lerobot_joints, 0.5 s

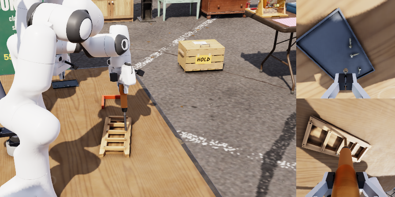R joints 34 18 14 112 -16 63 44, 465 44 217, 1 -25 -97, 23 -94 24, 34. L joints -21 13 -31 158 38 18 60, 241 663 51, 2 -10 -99, -51 -86 7, 2. Camera 111 -1511 940, 26 86 -43, 96 -28 2
{"right_j1.pos": 34.4, "right_j2.pos": 17.6, "right_j3.pos": 14.3, "right_j4.pos": 111.8, "right_j5.pos": -16.3, "right_j6.pos": 62.6, "right_j7.pos": 44.2, "right_grip.pos": 43, "left_j1.pos": -21.5, "left_j2.pos": 12.8, "left_j3.pos": -31.0, "left_j4.pos": 158.4, "left_j5.pos": 38.4, "left_j6.pos": 18.5, "left_j7.pos": 60.0, "left_grip.pos": 2}

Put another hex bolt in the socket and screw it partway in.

{"right_j1.pos": 42.3, "right_j2.pos": 30.1, "right_j3.pos": 13.4, "right_j4.pos": 93.6, "right_j5.pos": -23.6, "right_j6.pos": 80.7, "right_j7.pos": 50.7, "right_grip.pos": 0, "left_j1.pos": -20.2, "left_j2.pos": 11.4, "left_j3.pos": -24.3, "left_j4.pos": 150.8, "left_j5.pos": 42.6, "left_j6.pos": 40.8, "left_j7.pos": 56.0, "left_grip.pos": 0}
